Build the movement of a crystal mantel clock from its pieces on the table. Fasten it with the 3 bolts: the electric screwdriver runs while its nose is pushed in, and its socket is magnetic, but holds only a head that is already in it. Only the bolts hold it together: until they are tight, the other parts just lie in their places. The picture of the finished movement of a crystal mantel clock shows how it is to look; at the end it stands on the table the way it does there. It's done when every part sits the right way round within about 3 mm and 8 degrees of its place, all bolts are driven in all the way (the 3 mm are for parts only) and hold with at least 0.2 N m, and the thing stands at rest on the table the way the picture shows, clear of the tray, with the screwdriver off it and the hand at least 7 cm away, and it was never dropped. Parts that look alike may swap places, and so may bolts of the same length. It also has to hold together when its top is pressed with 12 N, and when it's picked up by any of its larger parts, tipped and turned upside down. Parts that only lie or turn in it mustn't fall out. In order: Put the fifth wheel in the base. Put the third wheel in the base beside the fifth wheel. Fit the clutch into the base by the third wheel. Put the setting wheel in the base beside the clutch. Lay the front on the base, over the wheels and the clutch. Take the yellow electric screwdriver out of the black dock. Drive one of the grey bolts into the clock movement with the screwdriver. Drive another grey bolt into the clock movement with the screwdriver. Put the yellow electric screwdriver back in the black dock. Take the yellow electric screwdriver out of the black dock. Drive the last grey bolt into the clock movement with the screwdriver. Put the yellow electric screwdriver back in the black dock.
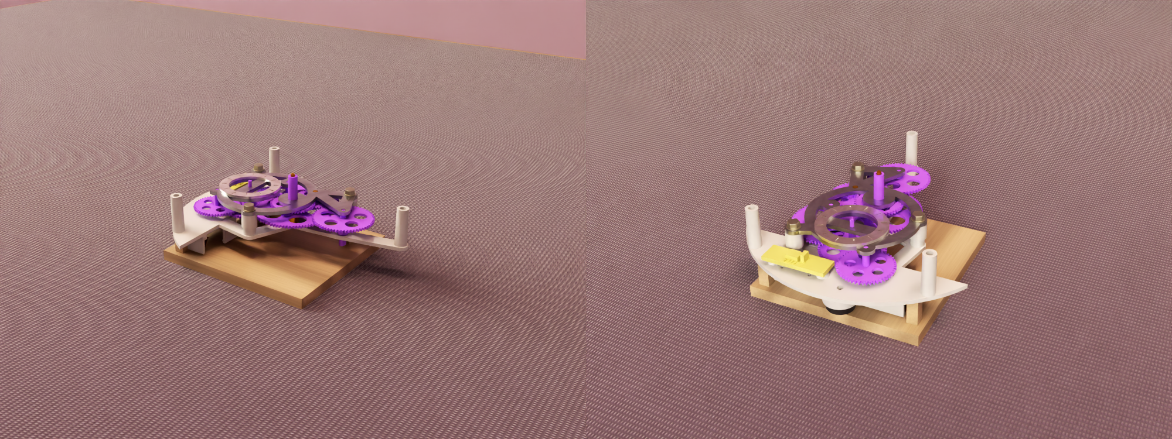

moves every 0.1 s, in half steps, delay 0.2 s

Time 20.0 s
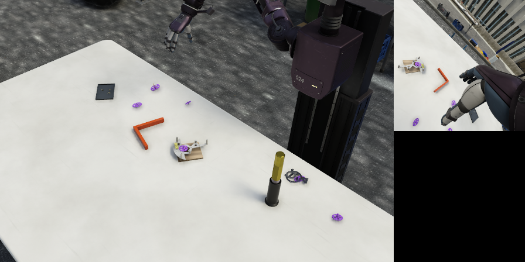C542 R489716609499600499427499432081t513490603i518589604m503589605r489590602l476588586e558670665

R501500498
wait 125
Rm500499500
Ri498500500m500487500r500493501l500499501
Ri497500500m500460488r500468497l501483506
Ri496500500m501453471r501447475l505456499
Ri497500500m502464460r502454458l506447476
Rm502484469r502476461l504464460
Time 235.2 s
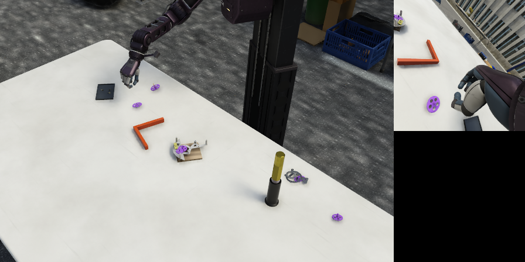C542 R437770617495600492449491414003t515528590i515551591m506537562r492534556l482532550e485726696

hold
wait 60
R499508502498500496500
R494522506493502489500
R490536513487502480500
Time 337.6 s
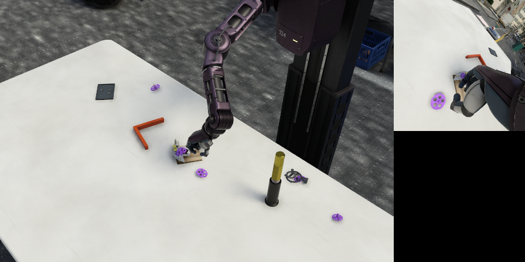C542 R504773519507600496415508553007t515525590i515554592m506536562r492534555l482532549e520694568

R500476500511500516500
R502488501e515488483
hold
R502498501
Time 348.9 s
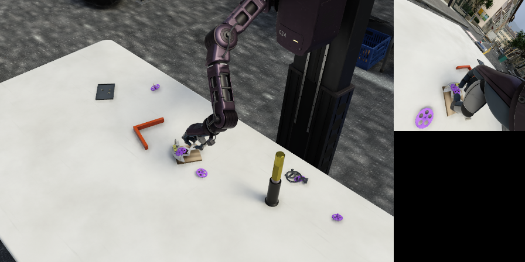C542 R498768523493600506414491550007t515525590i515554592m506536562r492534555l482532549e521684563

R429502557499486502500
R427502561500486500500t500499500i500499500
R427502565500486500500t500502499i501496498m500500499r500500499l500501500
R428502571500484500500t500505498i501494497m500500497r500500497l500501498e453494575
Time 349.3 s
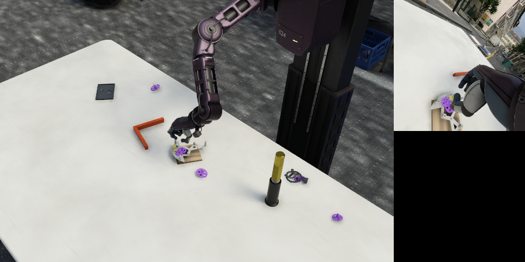C542 R485769533492600505410491543006t515526590i515553592m506536562r492534555l482532549e511684574

R434500576500484500500t501508497i502492496
R440500578500486500500t500504499i500497499m500500497
R445500577500488500500t500497502i499504503m500500502r500500502l500500501e468496581
R449500574500488500500m499500503r500500502l500499502e474508587
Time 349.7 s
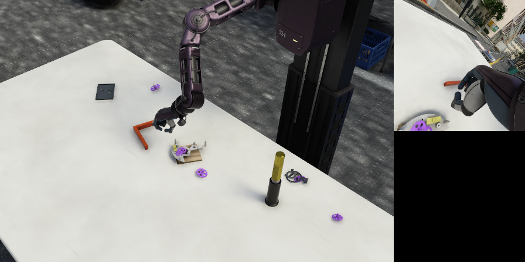C542 R470769547492600504406491533000t515530589i516547589m506536560r492534553l482533548e501682588

R455502569499490502500t500497502m500500502l500500501e481516587
R460502560499490502500i500502500m500500502r500500501l500500501
R466502552499492502500l500500501e492510561
R471502546500492500500
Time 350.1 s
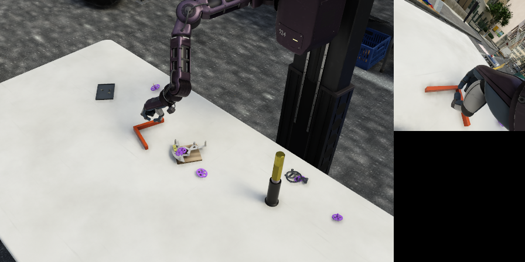C542 R460770562492600503404492525003t515528590i515551592m505536561r492534554l482533549e496683605

R476502542500494500500
R480500532500494500500
R488500519i500499500
hold
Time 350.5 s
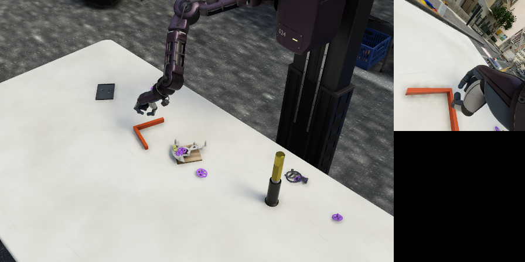C542 R453770571492600502402491520003t515528591i515551591m506536563r492534555l482533550e495684615

hold
hold
hold
hold
hold
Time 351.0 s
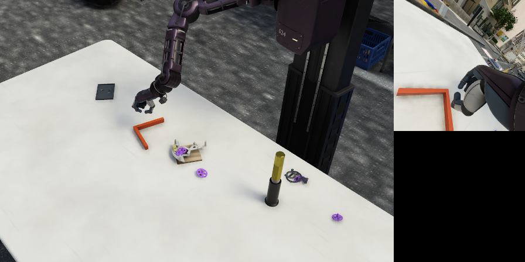C542 R451771574492600502402491519003t515528591i515551591m506536563r492534555l482533550e495684617

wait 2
B499506500
B498516500
B496528500
B494538500
B493547500
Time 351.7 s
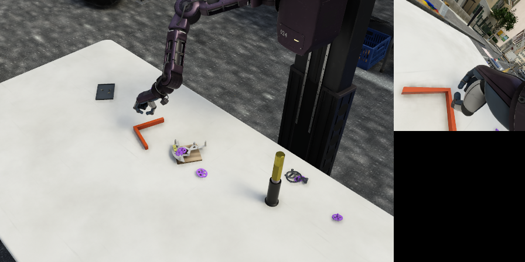C542 R454771571492600502402492519003t515528591i515551591m506536563r492534555l482533550e497684615

B492554500
B491561500
B490563501
B490565501
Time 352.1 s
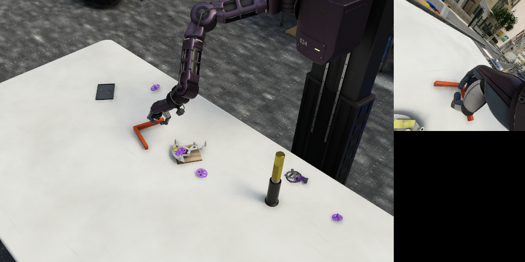C542 R469771555492600502402491519003t515528591i515551591m506536563r492534555l482533550e510684600

B491564500
B491562500
B491557500
B492549500
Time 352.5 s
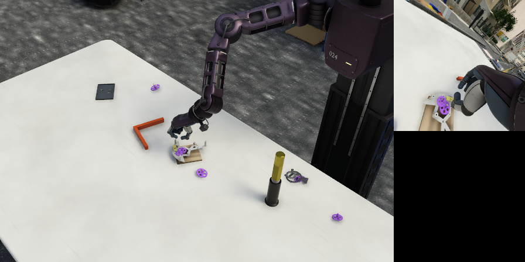C542 R489770534492600502402491519003t515528591i515551591m506536563r492534555l482533550e530684580

B494541500
B496533500
B497521500
B498510500
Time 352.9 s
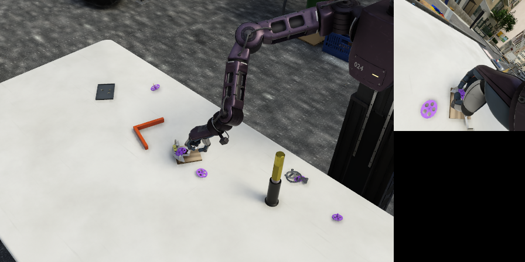C542 R503770519492600502402491519003t515528591i515551591m506536563r492534555l482533550e545684564

hold
hold
hold
hold
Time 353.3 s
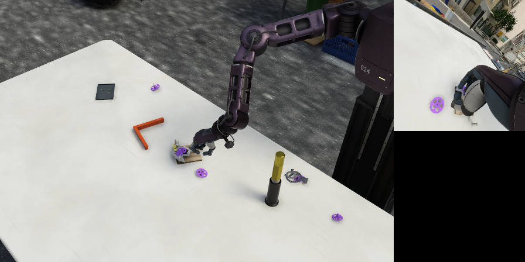C542 R506771516492600502402491519003t515528591i515551591m506536563r492534555l482533550e549684559

hold
hold
hold
hold
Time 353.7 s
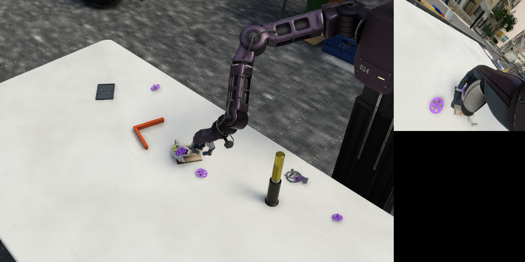C542 R506771516492600502402491519003t515528591i515551591m506536563r492534555l482533550e549684559

hold
hold
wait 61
R506510506500500507500
R513524513500500519500e509534512
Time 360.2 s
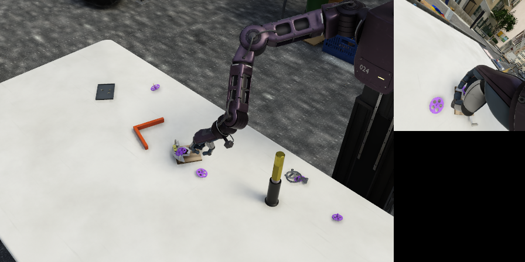C542 R506771516492600502402491519003t515528591i515551591m506536563r492534555l482533550e549684559

R517536518499500528500
R519544519500500531500
R517546515499498528500
R514544511499498521500
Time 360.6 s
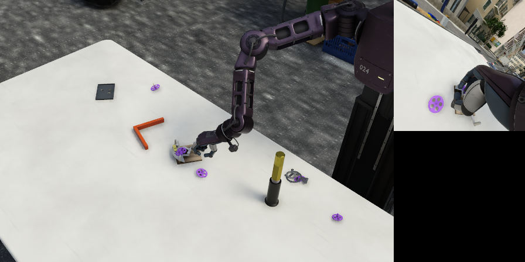C542 R507776519479598502404479519003t515528591i515551591m506536563r492534555l482533550e551689561

R509540508499500513500
R507534504
R502526501e514530497
R501522498
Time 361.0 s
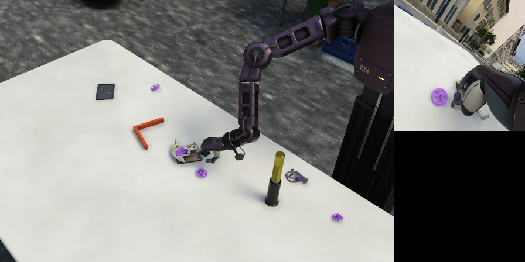C542 R509784521467594502407467518003t515528591i515551591m506536563r492534555l482533550e554698559

R503514499
hold
hold
hold
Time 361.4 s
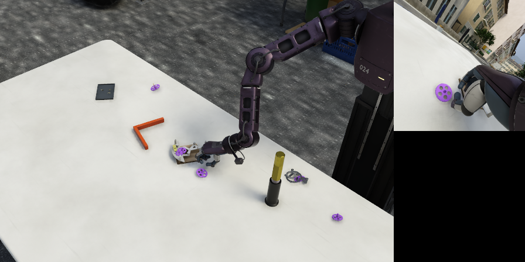C542 R509789521467594502407467518003t515528591i515551591m506536563r492534555l482533550e556703558

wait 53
R501500498
R496508488504500500500
R491516476508502498500
R489522472509504496500
R490522478508502498500
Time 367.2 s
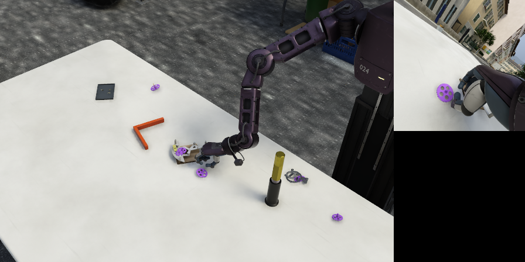C542 R508790520467594503407467518003t515528591i515551591m506536563r492534555l482533550e557703557

R493520489
R496514495502500501500
R500508500
hold
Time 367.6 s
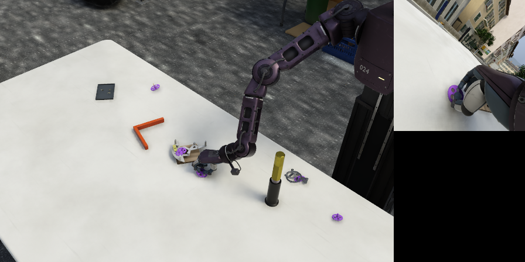C542 R506794516468595508407467518003t515528590i515551591m506536563r492534555l482533550e561708549

hold
Rt500498501
R500502500t500498502
Rt500497502
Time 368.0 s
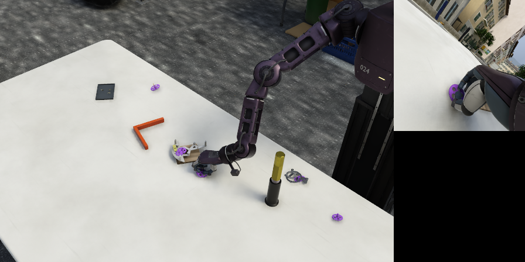C542 R506794516468595508407467518001t515530589i515551591m506536563r492534555l482533550e562709548

hold
Rt500497503
hold
Rt500496503
hold
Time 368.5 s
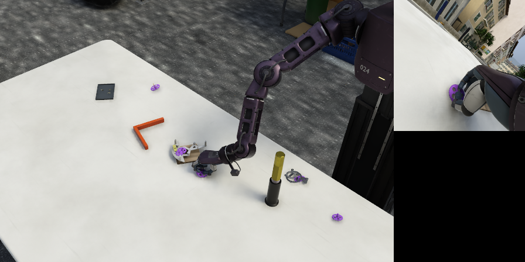C542 R506794516468595508407467518002t514529589i515551591m506536563r492534555l482533550e562709548

R502504501
R503506502t501496503
Rt501495504
hold
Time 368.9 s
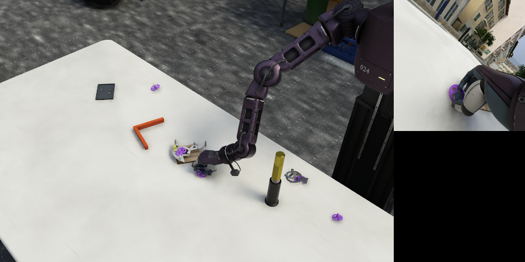C542 R506794516468594508407467518002t514529589i515551591m506536563r492534555l482533550e562709548

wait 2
Rt500493505
hold
Rt500492505
hold
R502508501t500492505
R503508502t500491505
hold
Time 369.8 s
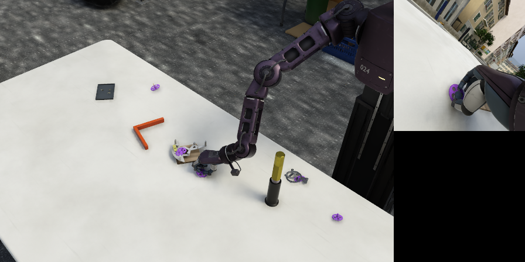C542 R506794516468594508407467518001t515530590i515551591m506536563r492534555l482533550e562709548

R503510502
Rt499490505
hold
Rt499489506
hold
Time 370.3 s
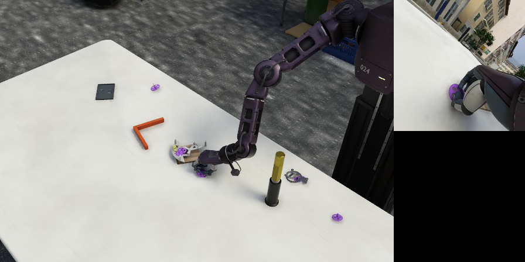C542 R506794517468594508407467518001t515530589i515551591m506536563r492534555l482533550e562709548

R503508502
hold
Rt499498501i500495500
Rt500498499
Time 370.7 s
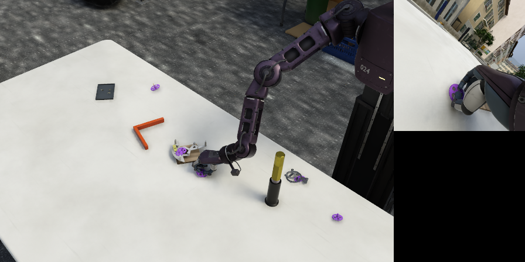C542 R507795517468595508407467518004t515527591i515551591m506536563r492534555l482533550e562709548

Ri501495500
Ri501495500
R502504501t500501500i500499499m500500499
Rm500500498r500500499l500500498
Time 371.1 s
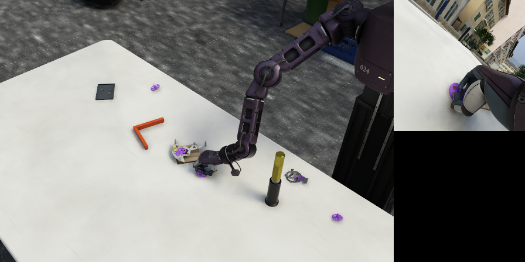C542 R507795517468595508407467518002t515527590i516546591m506536563r492534555l482533550e562710549

Rr500500498
Rm500500498
Rm500500498l500501499
Ri500499500r499500499
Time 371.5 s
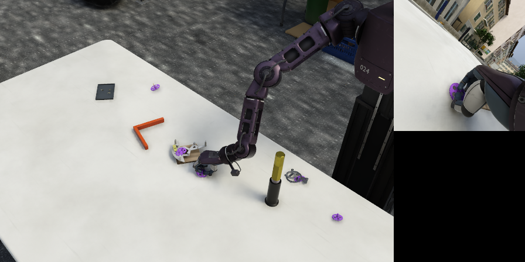C542 R506795517468595508407467518001t515528589i516546591m506536561r492534554l482533548e562710548

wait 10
Ri500501500m500500501r500500501
Rt500500501i499504501m500500502r500500502l500500501
R504500500i499505501
Rt500500502m500500502r500500502l500500501
R502498501t500499502i500504501l500500501
Ri500503501
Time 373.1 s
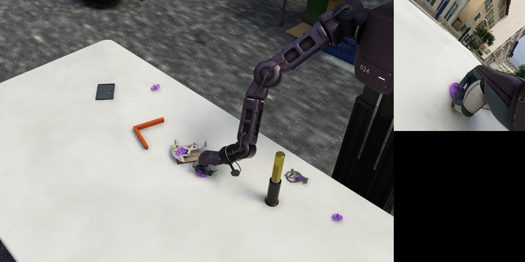C542 R507795517468595508407468518001t515529589i515549591m506536561r491534554l482534548e562710548

Ri500501501
Ri500499500
Rt499498502
hold
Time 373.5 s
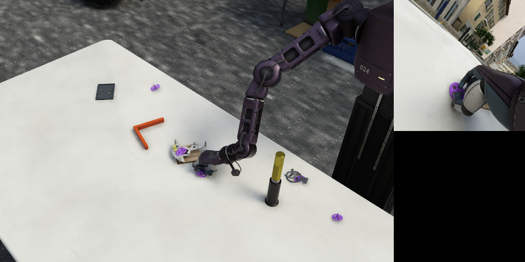C542 R507795517468595508407467518003t515529590i515552592m506536562r491534555l481534549e562709549

hold
hold
hold
hold
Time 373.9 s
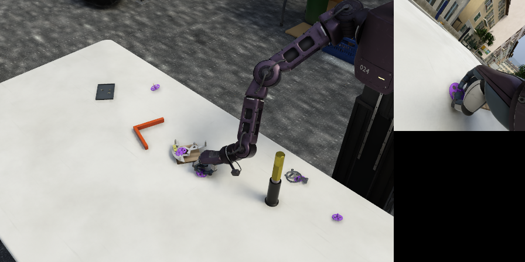C542 R507795517468595508407467518003t515529591i515551592m506536562r491534555l481534549e562709549

hold
hold
Rt500497501
hold
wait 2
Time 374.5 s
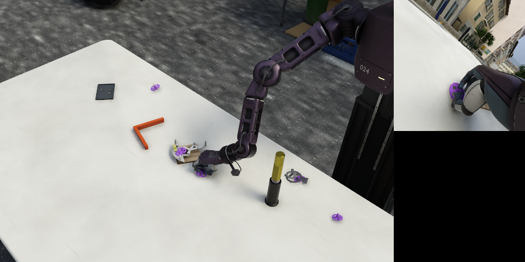C542 R507795517468595508407467518003t514528591i515551592m506536562r491534555l481534549e562709549

hold
hold
hold
hold
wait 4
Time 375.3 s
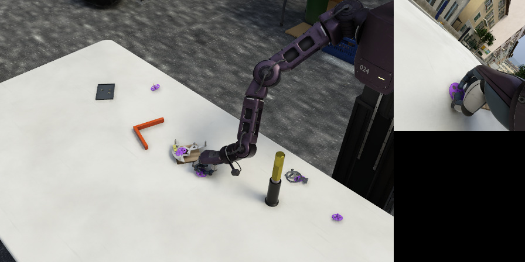C542 R507795517468595508407467518003t515528591i515551592m506536562r491534555l481534549e562709549

hold
Rt500499500
hold
hold
hold
hold
Rt500499501
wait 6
Rt500499502
hold
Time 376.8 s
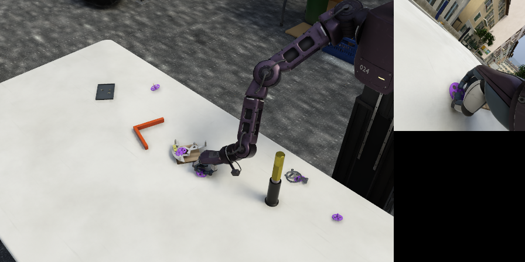C542 R507795517468595508407467518003t515528590i515551592m506536562r491534555l481534549e562709549

hold
Rt500498501
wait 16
R501500498494500501500
R501498498491498504500
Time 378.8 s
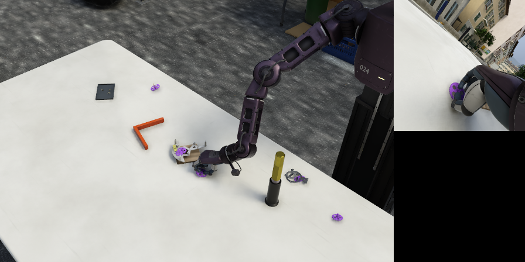C542 R507795517468595508407467518003t514528591i515551592m506536562r491534555l481534549e562709549

R500498500492498502500
hold
hold
R503498499t500499500
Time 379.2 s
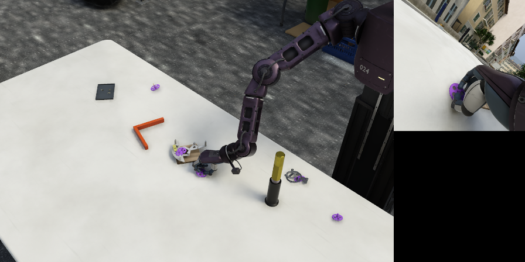C542 R507795517467594503407467518004t514527591i515551592m506536562r491534555l481534549e561709550

hold
Rt501500500
Rt500501500
hold
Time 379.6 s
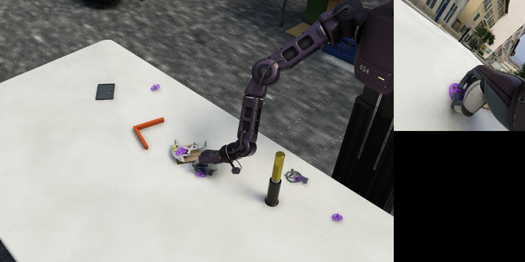C542 R507795517467595503407467519004t515527591i515551592m506536562r491534555l481534549e561709551

hold
hold
R500500500
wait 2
R502500501
hold
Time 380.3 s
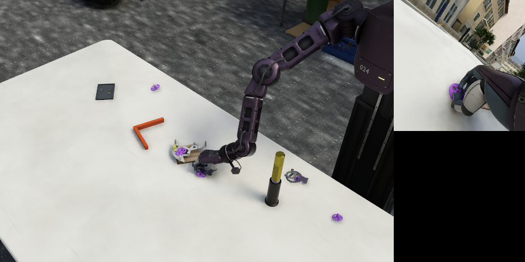C542 R506795517467594503407467519004t514528591i515551592m506536562r491534555l481534549e561709551

Rt500501499
hold
hold
hold
Rt500504501i500495500l501499501
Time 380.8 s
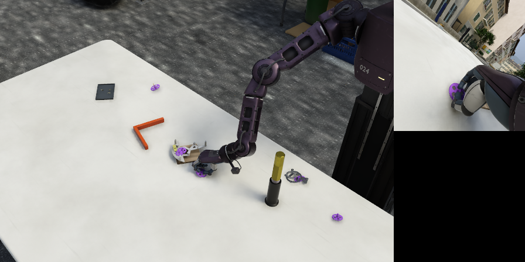C542 R506795517467595503407467519003t515529590i515551592m506536562r491534555l481534549e561709551

hold
Ri500495500
Rt500503500i501495500
Rt500500499i500498499l500500499
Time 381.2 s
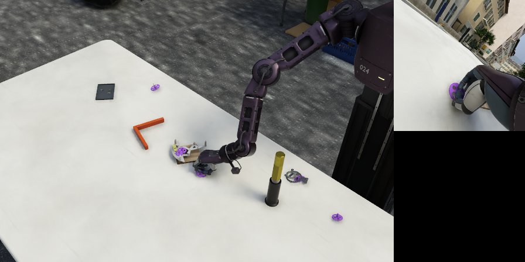C542 R506795517467595503407467519000t514532591i515547592m506536562r491534555l482533550e561709551

Rm500500498r500500498l500500498
Ri500499498
Rr500500498
Rm500500498r500500498l500501499
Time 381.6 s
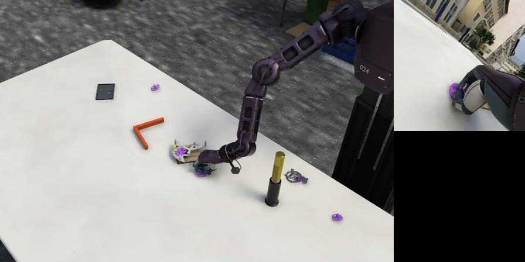C542 R506795517467594503407467519000t514531590i515546592m506536561r491534555l482533549e561709551

Rt500502499
hold
hold
hold
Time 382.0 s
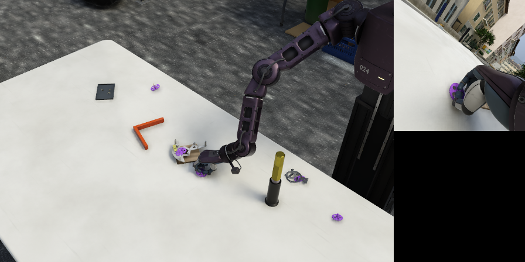C542 R506795517467595503407467519000t514531590i516547591m506536559r491534552l482534548e561709551

hold
Rt501501500
hold
hold
hold
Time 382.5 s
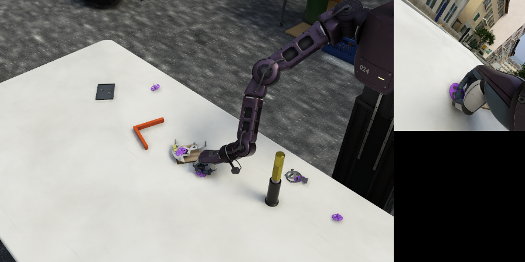C542 R506795517467595503407467519000t514531590i516547591m506536559r491534552l482534548e561709551

hold
hold
hold
hold
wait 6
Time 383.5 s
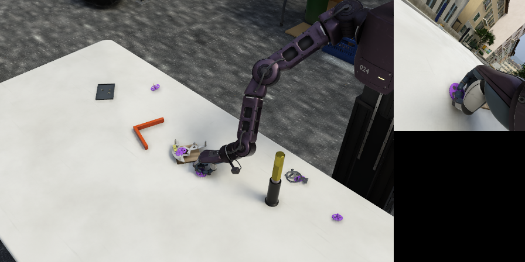C542 R506795517467595503407467519000t515531590i516547591m506536559r491534552l482534548e561709551

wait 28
Rt500502499
hold
hold
hold
Ri500498500
hold
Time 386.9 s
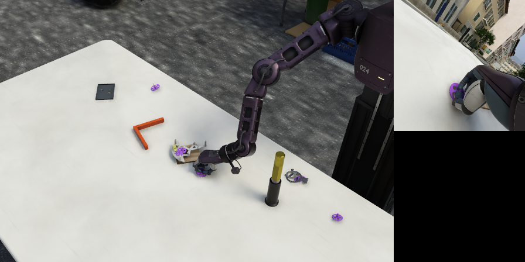C542 R506795517467595503407467519000t515531590i516547591m506536559r491534552l482534548e561709551

hold
hold
hold
hold
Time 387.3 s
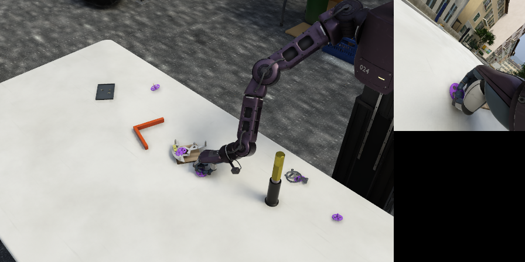C542 R506795517467594503407467519000t515532590i515547592m506536559r491534552l482534548e561709551

hold
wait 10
Rt500501500
hold
hold
